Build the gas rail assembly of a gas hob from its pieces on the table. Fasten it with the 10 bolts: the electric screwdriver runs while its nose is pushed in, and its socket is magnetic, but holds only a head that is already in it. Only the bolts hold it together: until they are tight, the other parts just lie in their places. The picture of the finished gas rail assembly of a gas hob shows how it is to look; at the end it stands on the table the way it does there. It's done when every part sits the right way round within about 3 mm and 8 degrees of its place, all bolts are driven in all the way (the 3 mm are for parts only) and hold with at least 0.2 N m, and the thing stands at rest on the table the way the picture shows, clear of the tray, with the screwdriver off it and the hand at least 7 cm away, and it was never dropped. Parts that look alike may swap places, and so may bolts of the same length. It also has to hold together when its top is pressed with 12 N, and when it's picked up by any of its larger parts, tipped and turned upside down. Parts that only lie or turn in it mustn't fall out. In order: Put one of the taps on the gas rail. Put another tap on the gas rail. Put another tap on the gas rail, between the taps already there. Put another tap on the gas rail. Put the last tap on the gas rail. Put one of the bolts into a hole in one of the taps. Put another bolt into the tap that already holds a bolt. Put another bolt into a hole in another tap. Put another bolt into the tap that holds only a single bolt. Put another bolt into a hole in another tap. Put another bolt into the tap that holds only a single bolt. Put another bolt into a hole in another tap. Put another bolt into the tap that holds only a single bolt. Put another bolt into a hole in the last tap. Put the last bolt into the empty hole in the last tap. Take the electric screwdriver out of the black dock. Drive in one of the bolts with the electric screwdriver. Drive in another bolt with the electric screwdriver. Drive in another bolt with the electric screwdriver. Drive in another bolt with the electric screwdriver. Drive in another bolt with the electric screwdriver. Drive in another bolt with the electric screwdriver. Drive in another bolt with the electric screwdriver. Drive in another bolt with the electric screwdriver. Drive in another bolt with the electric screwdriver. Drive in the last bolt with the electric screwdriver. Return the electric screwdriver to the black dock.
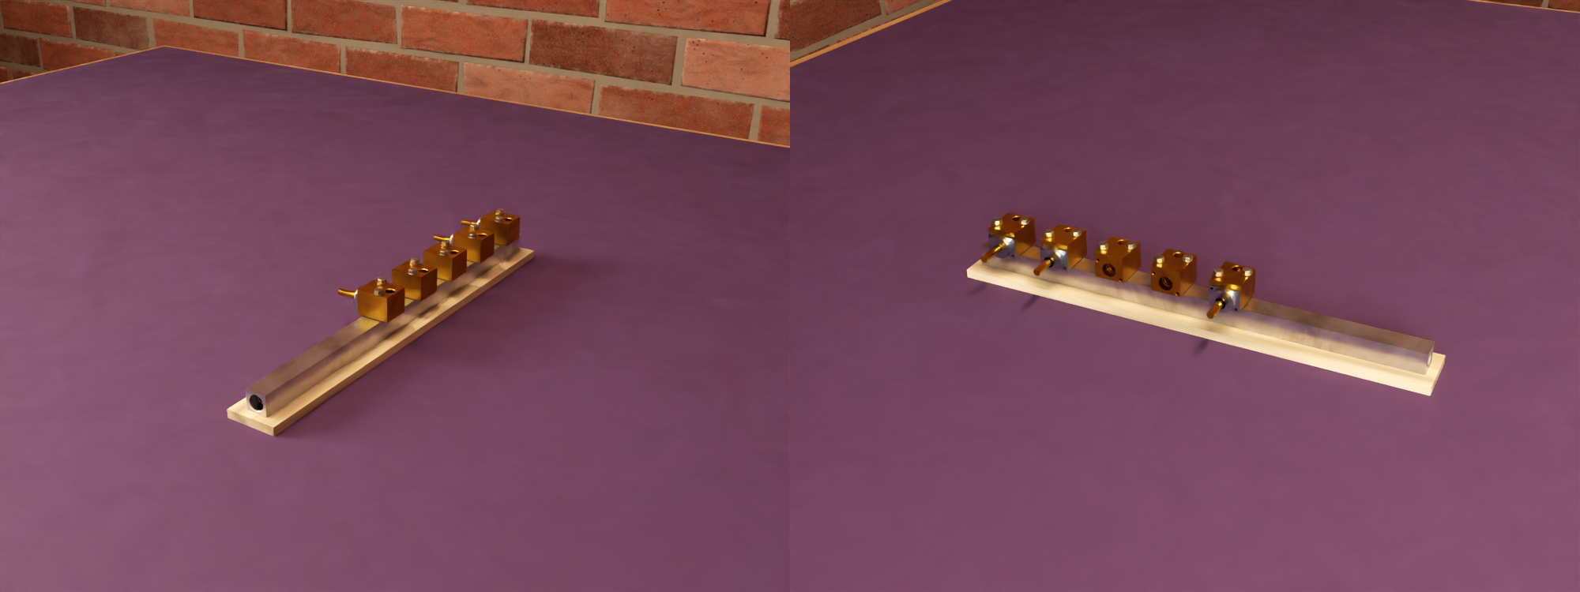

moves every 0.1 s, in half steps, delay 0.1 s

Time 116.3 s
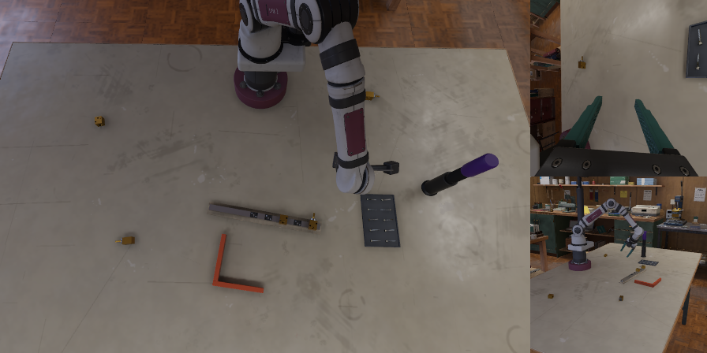C572 R560672328525579556497558419060

R541500560501456463500
R539500561501456463500
R537500562502456465500
R537500562504458463500
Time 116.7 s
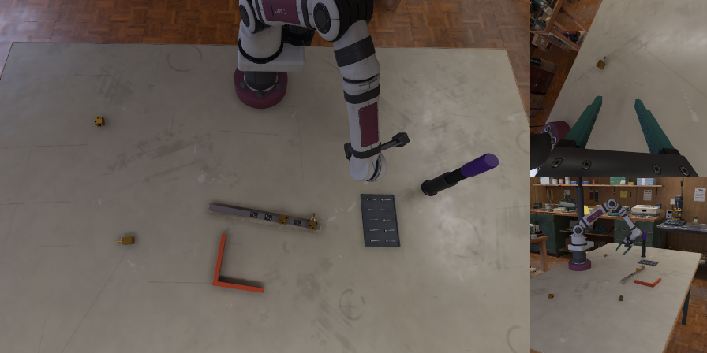C572 R569672341525572565538554425060

R535500562504458461500
R533500566504460461500
R530500569505460462500
R530500569507460461500
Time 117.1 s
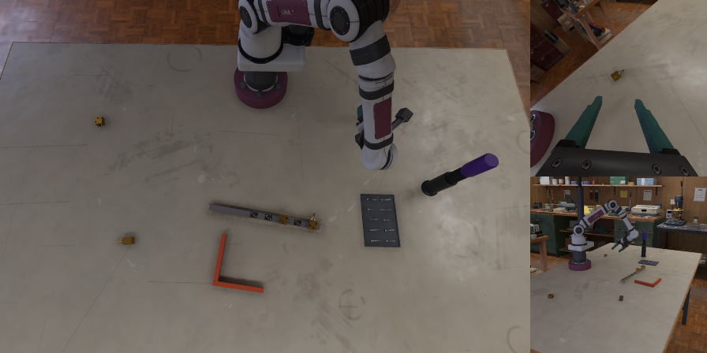C572 R577672355523564574572540443060

R531502567509460460500
R531506567509460460500
R531510570511460460500
R532520572511466463500
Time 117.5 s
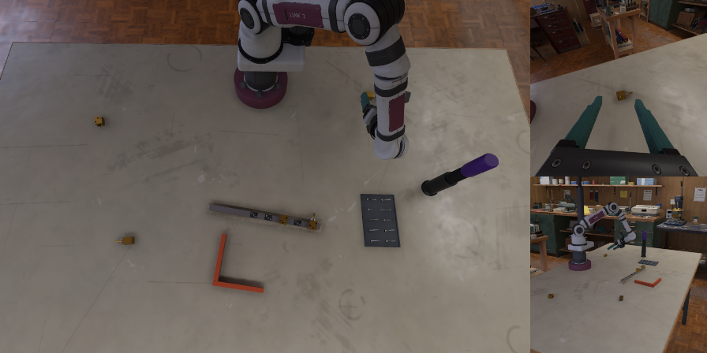C572 R583673370516554583594518470060

R532532572511472468500
R525542557508482478500
R515548531504492489500
R507538512
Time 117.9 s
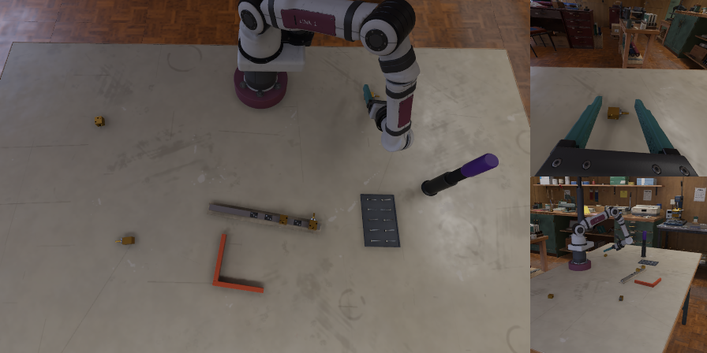C572 R589680383510546589599501489060

R503522503499500498500
R501510502
hold
hold
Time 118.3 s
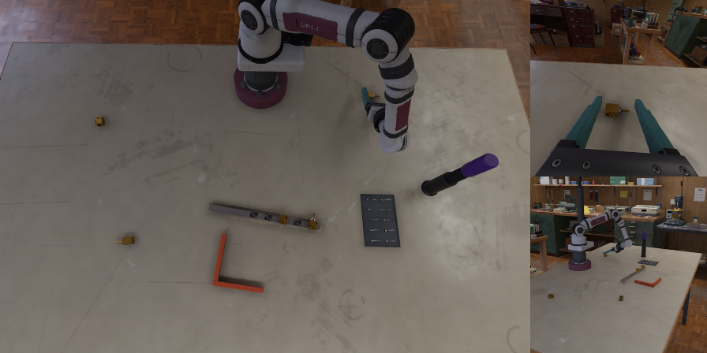C572 R590684384510546588599500489060

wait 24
R500504500
R500512500
R500518500
R500520500
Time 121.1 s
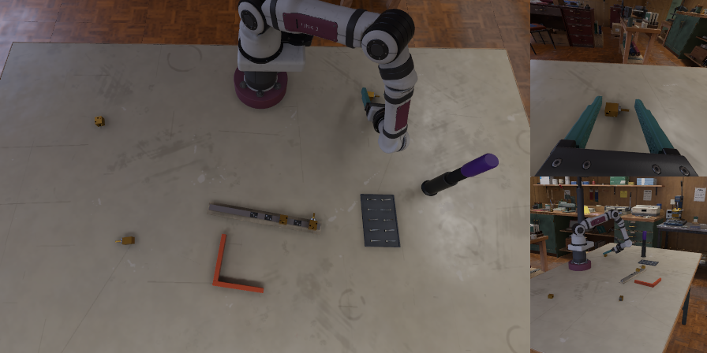C572 R590685384510546588599500489060

R498516501
R497512500
hold
hold
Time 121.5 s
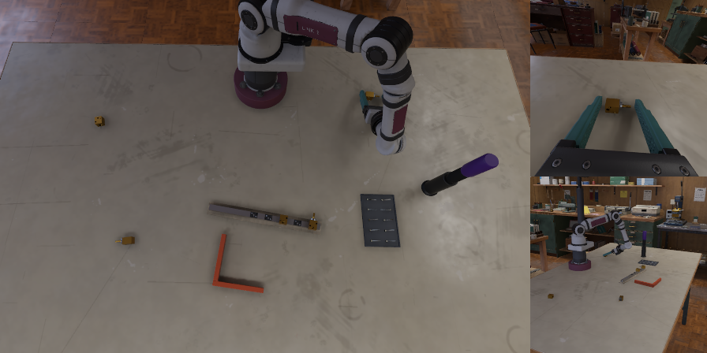C572 R589689384510546588599500489060

R502500499500500500460
R500500500500500500460
R500500500500500500460
R500500500500500500460
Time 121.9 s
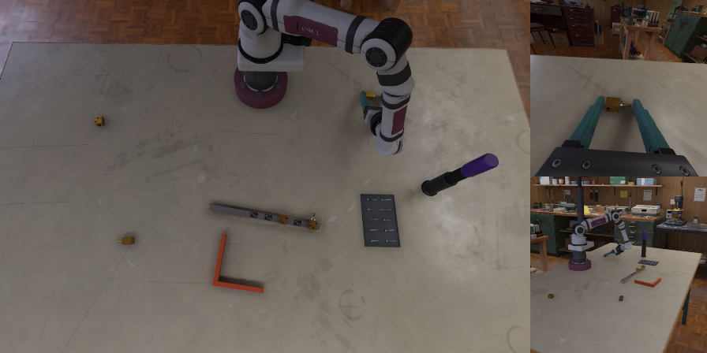C572 R589689384510546588599500489047

R500500500500500500490
R500500500500500500490
R500500500500500500490
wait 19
R500498500
R499490498
R497472493499498498500
R492454483497496497500
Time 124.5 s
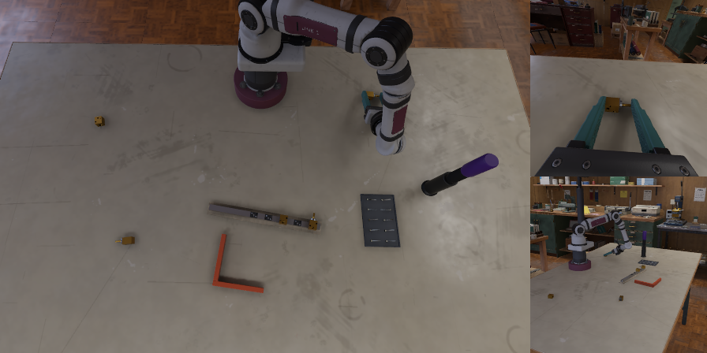C572 R589688384510546588599500489045

R482450458488490492500
R471456429480482485500
R464470411472474479500
R461482403466470476500
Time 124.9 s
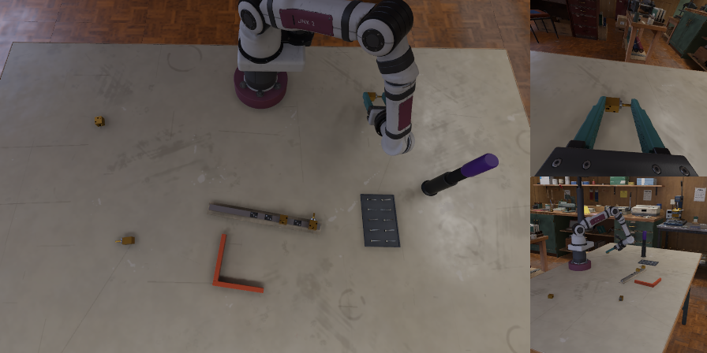C572 R586678375507553585600492496045

R459490402463468476500
R457492401461466475500
R455494403463466473500
R452494402463468473500
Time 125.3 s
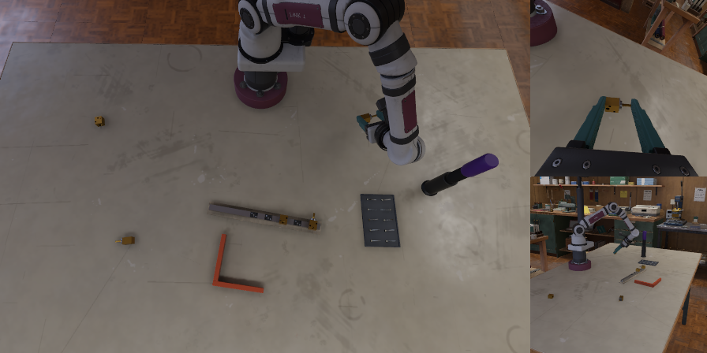C572 R577675355502572569595476522045

R448496403461468475500
R445498406460468476500
R442498408461468475500
R440496410461468475500
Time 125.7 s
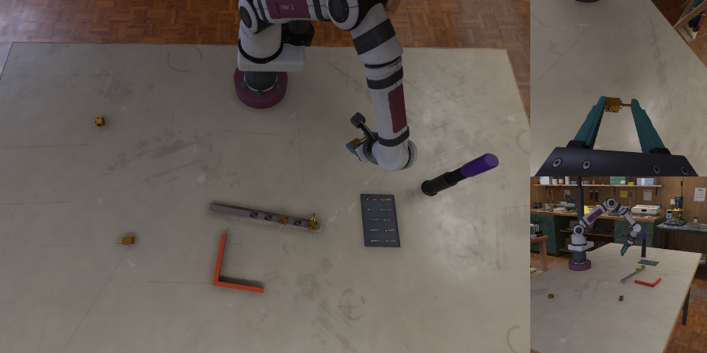C572 R566674334505588548580468550045

R438496414460468473500
R437496415460468473500
R432496416460468476500
R432496419461468477500
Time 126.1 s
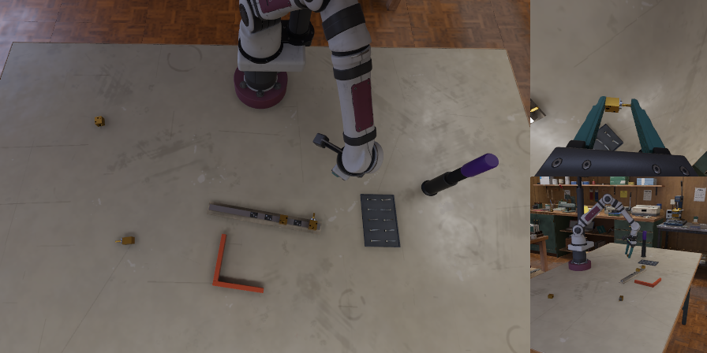C572 R553674316516596525559471575045

R433498423463470476500
R435500426466472476500
R439504431468474480500
R443510436469476481500
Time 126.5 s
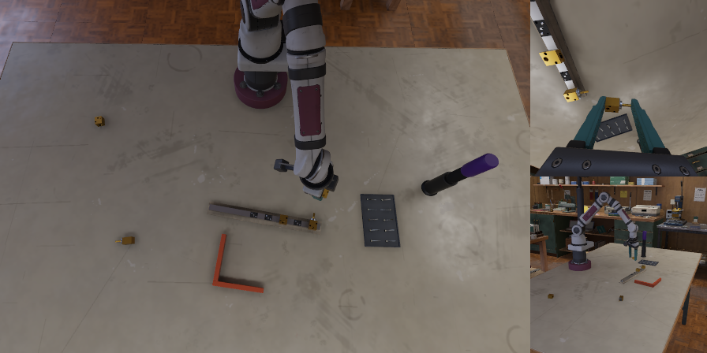C572 R539673300531595505536483592045

R446520436473480483500
R447530437479484486500
R461540455485490491500
R477542475
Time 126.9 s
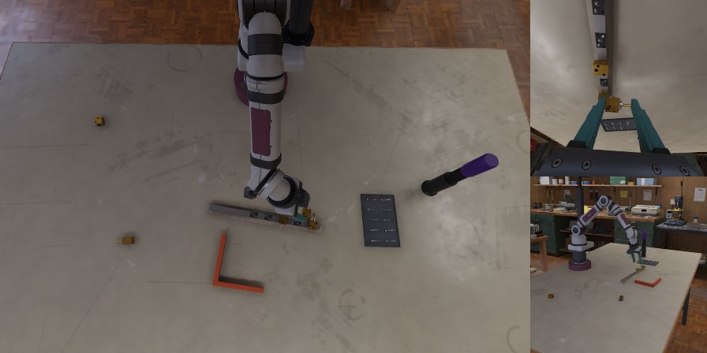C572 R527677287543590494520497598045

R491532489
R497516497
R500506500
hold
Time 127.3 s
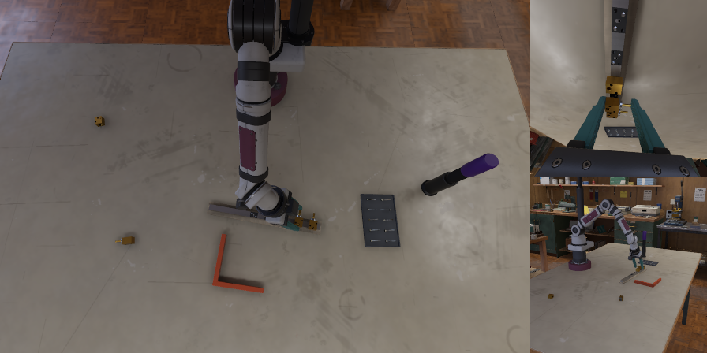C572 R524684283545589492518500598045

hold
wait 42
R500504500
R500506500
R500506500
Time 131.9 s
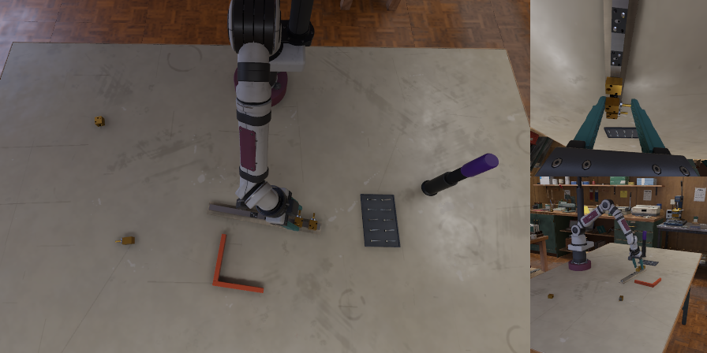C572 R524685283545589492518500598045

R500506500
R500506500
R500506500
hold
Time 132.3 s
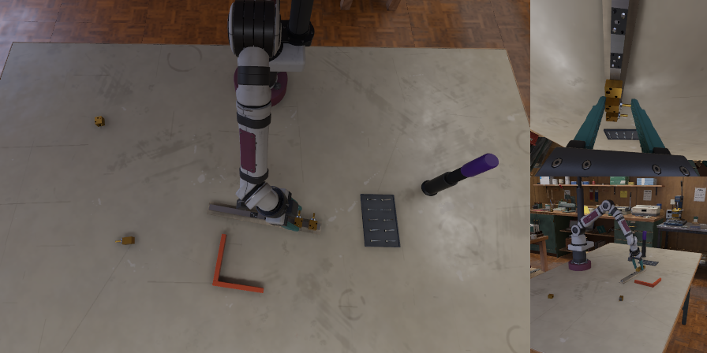C572 R524686283545589492518500598045

hold
R500502500498500501500
hold
hold
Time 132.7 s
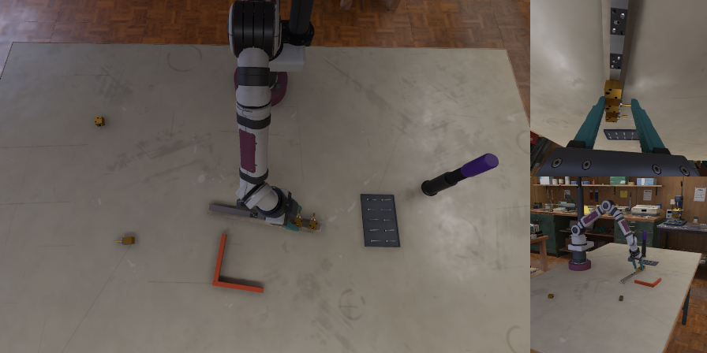C572 R524686284545589491518500598045

hold
hold
R500502500500500500500
hold
R500502500500500500514
R500502500500500500508
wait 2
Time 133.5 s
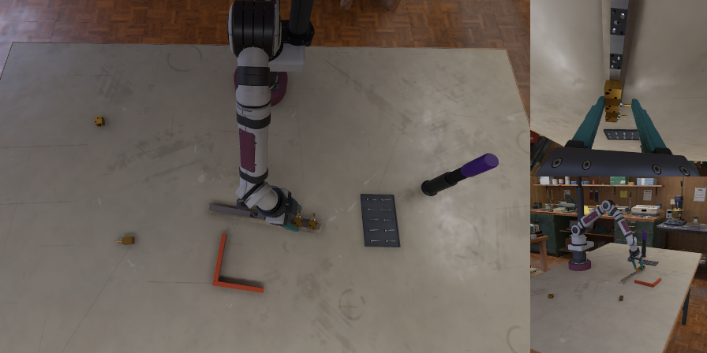C572 R524686284545589491518500598055

hold
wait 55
R500498500
R500496500
R500484500
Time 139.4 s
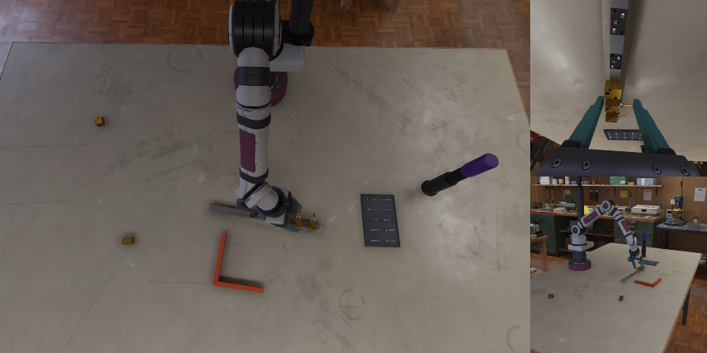C572 R524686284545589491518500598053

R497464500
R483450498500504500500
R449450495500512500500
R421460492500522500500
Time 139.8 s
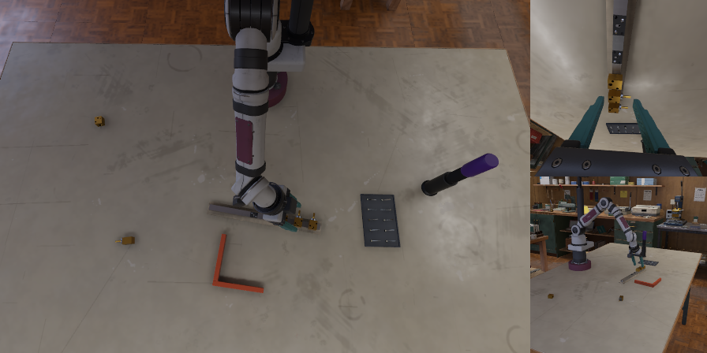C572 R521678283544589490521501598053

R403474491501532502500
R398484492501540502500
R396488492501544502500
R394490490501544502500
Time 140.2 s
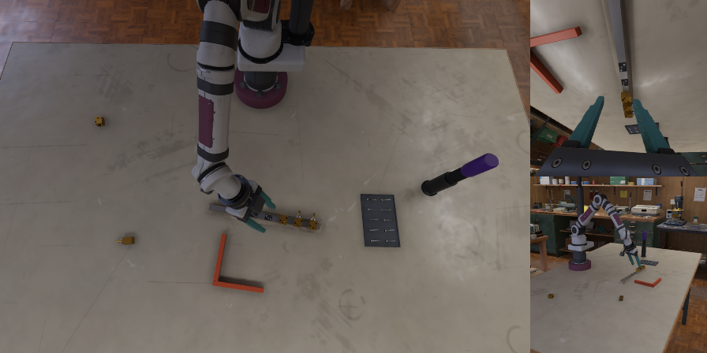C572 R501673281540589479545501590053

R394490490503542500500
R393490491501542502500
R393490491503544503500
R393490491503544503500
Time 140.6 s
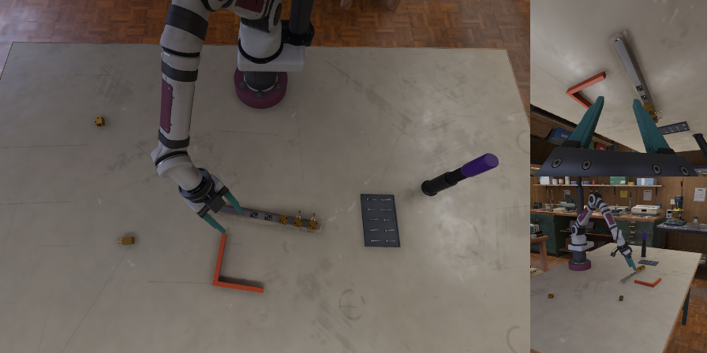C572 R479670279532589469570500571053

R394490490501544502500
R394490490500544503500
R394490490500544503500
R394490490501544502500
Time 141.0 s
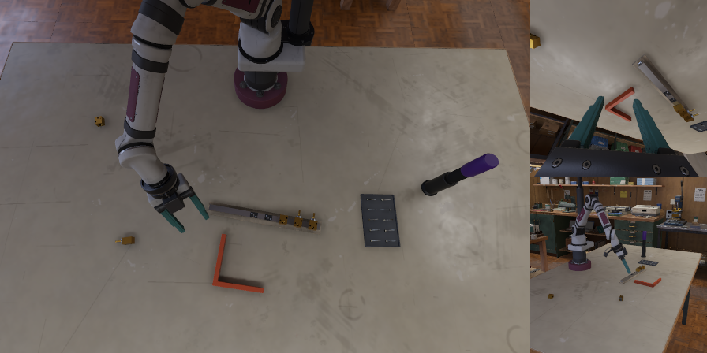C572 R456668277521590461589499546053

R394490490501544502500
R394492490503544503500
R393498489501544504500
R396506489500542503500
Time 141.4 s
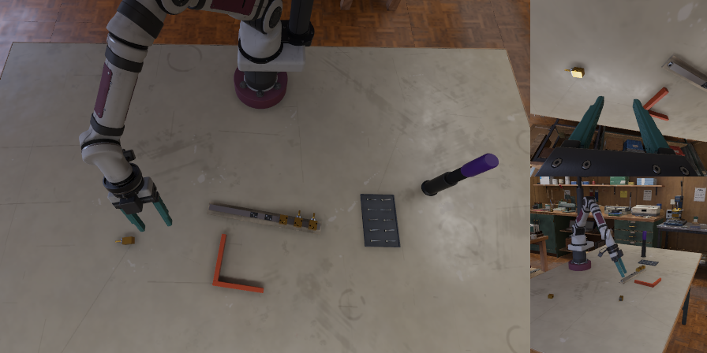C572 R434666275507591458599499515053

R403518491500536503500
R418528491500528503500
R445536493498518501500
R469536497
